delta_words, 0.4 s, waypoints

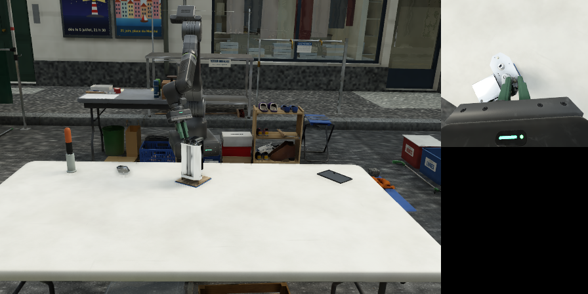R -158 530 1789, 28 88 -39, -82 0 -58, 13. Base. Camera 1518, 1 31 95, 100 -2 0

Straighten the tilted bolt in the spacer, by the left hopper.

R right 1 down 3 near 1 tipaway 0 B500500500
